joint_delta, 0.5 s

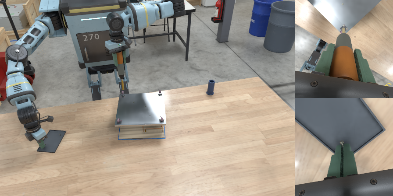R joints 94 32 -121 52 -74 56 -114, 574 -362 24, 0 -1 -100, 75 66 -1, 2. L joints 124 29 -97 112 -74 86 103, 394 89 340, 0 0 -100, 37 -93 0, 34. Torso joints 486. Base. Camera 1445 56 927, -77 12 -62, 18 98 -4

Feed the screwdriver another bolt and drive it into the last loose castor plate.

R534521498546491518521499 L500500501500501501500467 B500500500
